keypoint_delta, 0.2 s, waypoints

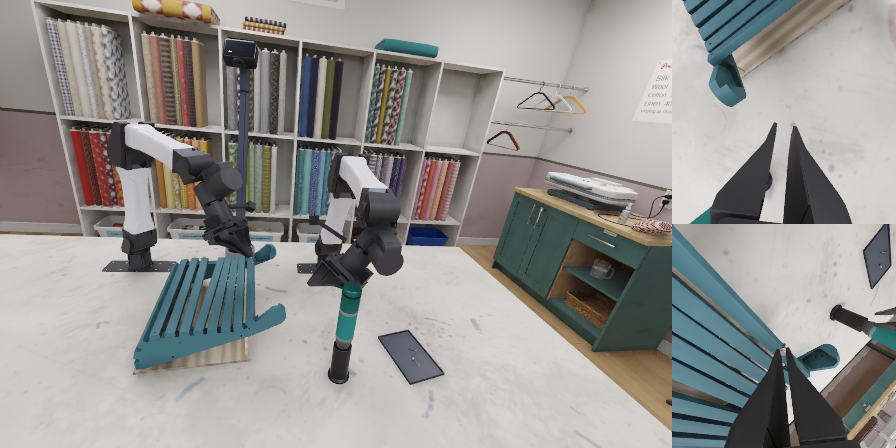R -185 381 690, 50 82 -28, 84 -54 -7, 6. L -12 392 606, -52 85 -6, 43 33 84, 14. Camera 556, 4 37 93, 99 -11 0

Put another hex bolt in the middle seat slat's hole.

R488493510488509520480519520 L531515492521511499515509493
